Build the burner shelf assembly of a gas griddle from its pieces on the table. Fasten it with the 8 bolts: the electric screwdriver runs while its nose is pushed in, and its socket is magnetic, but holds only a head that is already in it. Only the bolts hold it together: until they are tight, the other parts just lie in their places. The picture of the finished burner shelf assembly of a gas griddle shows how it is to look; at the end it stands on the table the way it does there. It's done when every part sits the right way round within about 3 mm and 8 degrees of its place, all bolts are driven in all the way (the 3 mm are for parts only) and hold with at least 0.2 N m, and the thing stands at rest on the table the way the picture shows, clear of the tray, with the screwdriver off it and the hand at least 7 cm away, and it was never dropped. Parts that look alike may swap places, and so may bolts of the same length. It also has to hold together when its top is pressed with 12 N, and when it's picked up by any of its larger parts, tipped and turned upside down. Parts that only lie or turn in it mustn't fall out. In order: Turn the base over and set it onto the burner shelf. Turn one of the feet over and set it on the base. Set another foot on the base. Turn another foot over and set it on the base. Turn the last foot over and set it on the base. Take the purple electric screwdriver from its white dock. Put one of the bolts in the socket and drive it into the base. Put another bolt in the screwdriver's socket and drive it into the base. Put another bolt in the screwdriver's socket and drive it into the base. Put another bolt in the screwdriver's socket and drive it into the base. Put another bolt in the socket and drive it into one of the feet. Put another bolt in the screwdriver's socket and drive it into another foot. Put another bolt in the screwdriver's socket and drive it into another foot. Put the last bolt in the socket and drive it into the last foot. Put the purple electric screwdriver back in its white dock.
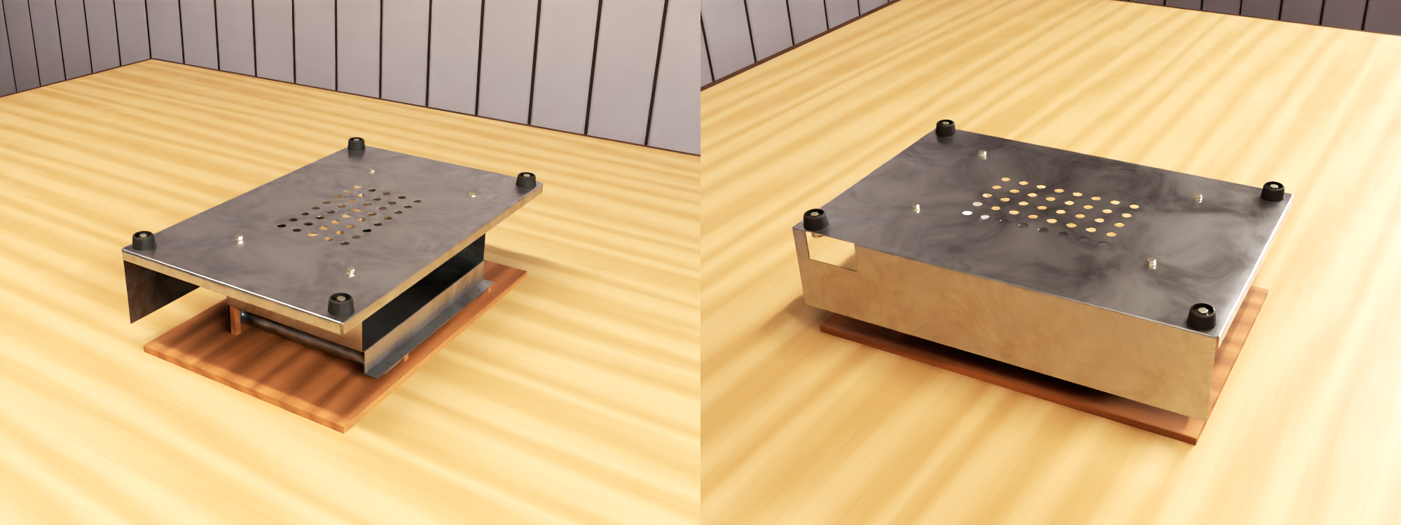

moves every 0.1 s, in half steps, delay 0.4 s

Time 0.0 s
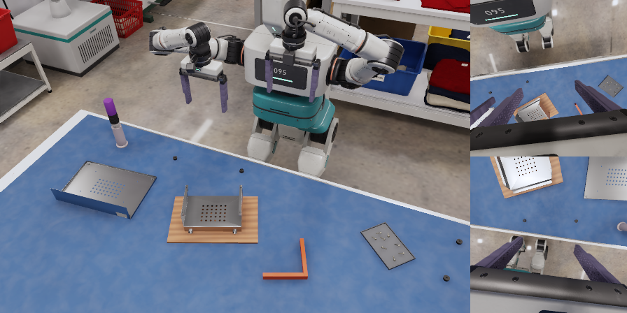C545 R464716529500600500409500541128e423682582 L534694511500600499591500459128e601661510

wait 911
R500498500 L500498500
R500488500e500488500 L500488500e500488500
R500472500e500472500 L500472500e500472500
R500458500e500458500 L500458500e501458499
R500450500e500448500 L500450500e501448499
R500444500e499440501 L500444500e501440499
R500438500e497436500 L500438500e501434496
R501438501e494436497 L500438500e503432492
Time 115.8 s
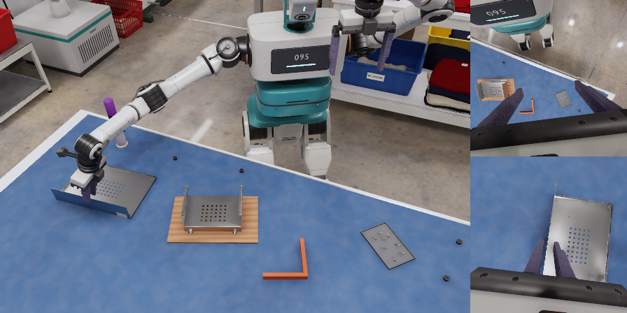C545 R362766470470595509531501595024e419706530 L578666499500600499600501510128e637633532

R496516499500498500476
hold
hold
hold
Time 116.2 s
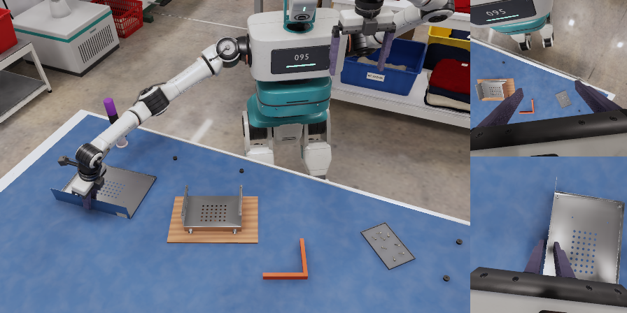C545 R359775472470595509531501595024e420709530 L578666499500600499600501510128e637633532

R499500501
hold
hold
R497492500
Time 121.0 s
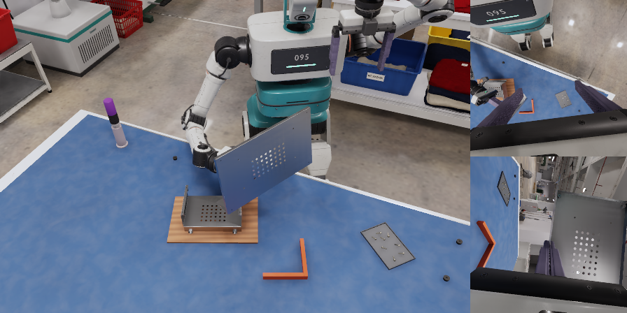C545 R517724445580487441489401507000e447753555 L578666499500600499600500510128e637634532

hold
hold
hold
hold
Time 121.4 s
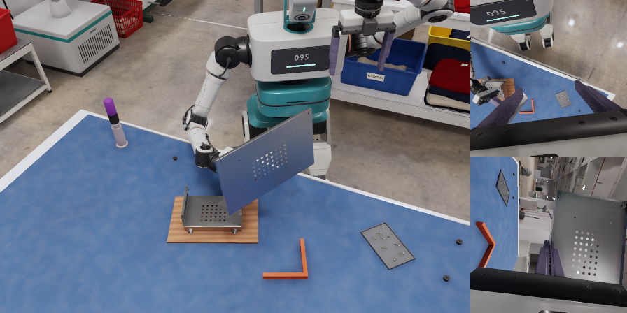C545 R517725445579487440489401507000e448754556 L578666499500600499600500510128e637634532

hold
L500500500
L497502494499500501500
L494508483494502503500
L492514466489506506500
L489520452483508508500
L486524435477510511500e516516493
L482524419472514511500
L482524405466518511500
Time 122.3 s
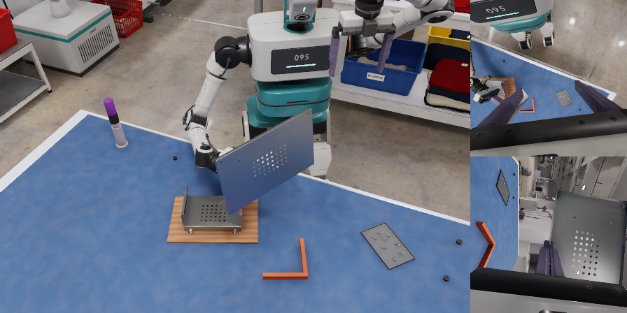C545 R517725445579487440489401507000e448754556 L578667497499600497600502509128e637634532

L481522395459524510500e524530490
L481518387452528508500
L481510384446532505500
L481500384441534502500e531540495
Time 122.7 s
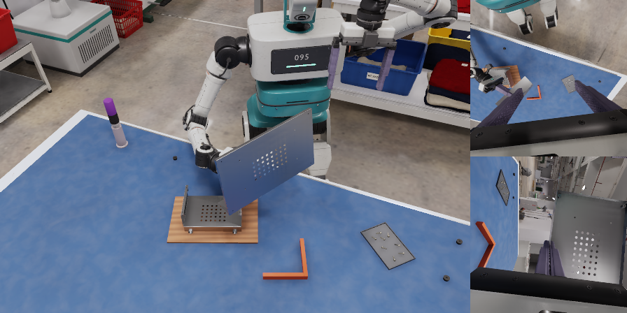C545 R517724445579487440489401507000e448754556 L575672483491598482600509500128e640638529

L478490390435538497500
R501496501 L477482402431542493500
L474478419429546488500
L473478436427546483500
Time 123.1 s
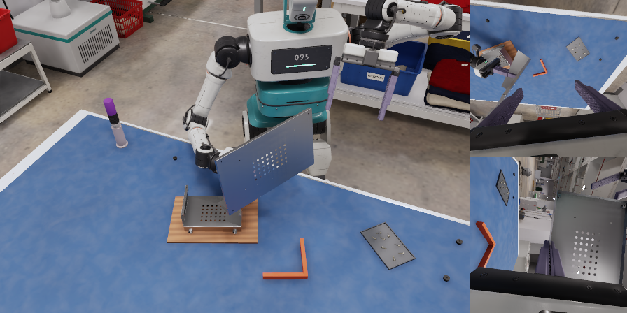C545 R517725445579487440489401507000e448754556 L570676459479586453596510475128e645646526

L475484457427544480500
L480498477428544478500
L489516494431542476500
L500542508435538471500
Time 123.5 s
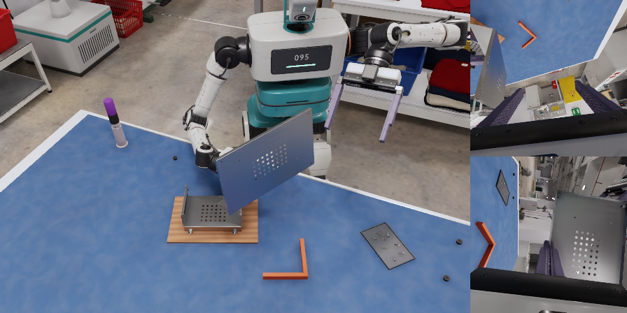C545 R517724445579487440489401507000e448754556 L565673437463557427583485446128e651656525

L508566523442532470500
L514582534452528471500
L517590543461526474500
L515592550468524476500
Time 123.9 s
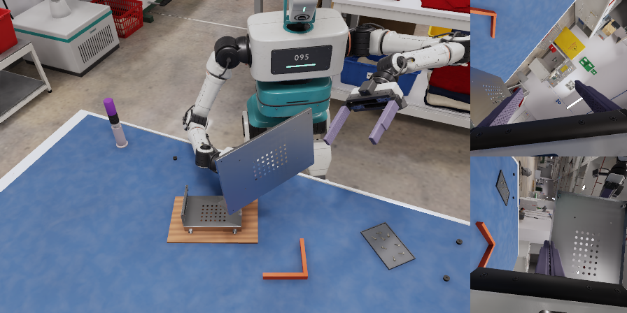C545 R518724445579487440489401507000e448754556 L561672431444523421556441443128e660669528

L510588555472522477500
L508578557475520480500
L505568554480518483500
L504556550485516484500
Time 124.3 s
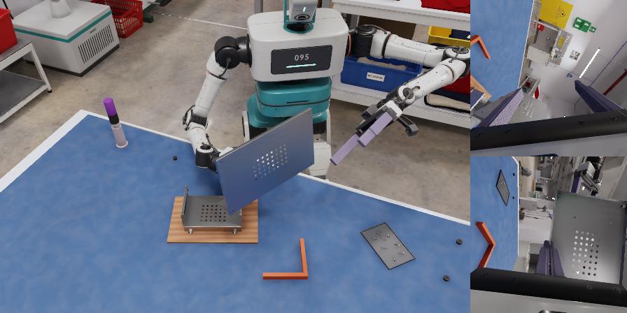C545 R517724445579487440489401507000e448754556 L564690438430508429528412462128e668685535

L501544541489514489500
L501530530493510493500
L501518516
L500506506499502499500
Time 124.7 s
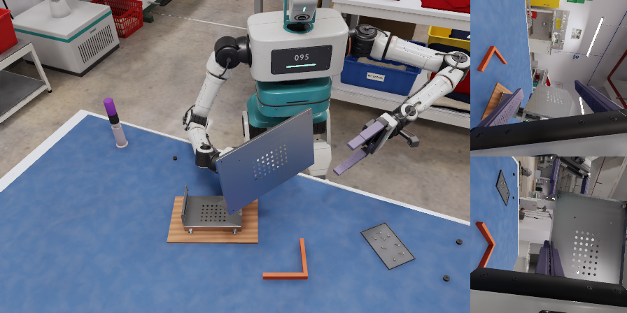C545 R518724445579487440489401507000e448754556 L565707451421507439509403477128e672694544

hold
hold
hold
hold
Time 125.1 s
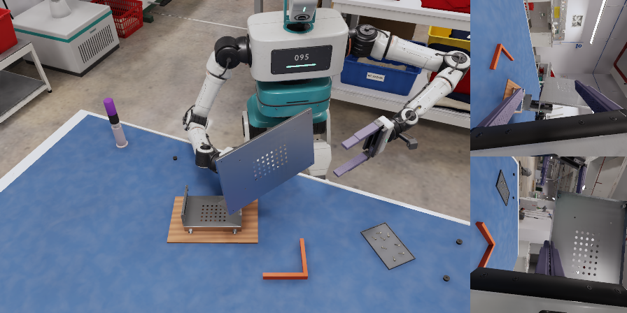C545 R518724445579487440489401507000e448754556 L566714457417509445501401483128e674696547

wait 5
R500498500
hold
L500502503500500500460
L496506518496508504460
L493512538489518506460
L488524559482524501460
L484532578476526496460
